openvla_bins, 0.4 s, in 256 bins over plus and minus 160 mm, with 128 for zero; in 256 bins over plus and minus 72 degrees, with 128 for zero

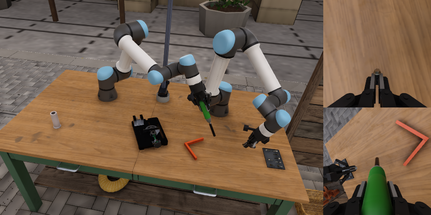R 234 -2 1320, 38 88 29, -72 8 69, 33. L 489 211 1369, -36 58 73, 38 -62 69, 4. Camera 1048, 3 -80 -60

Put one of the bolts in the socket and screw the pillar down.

128 128 128 128 128 128 70 61 118 125 137 122 156 1
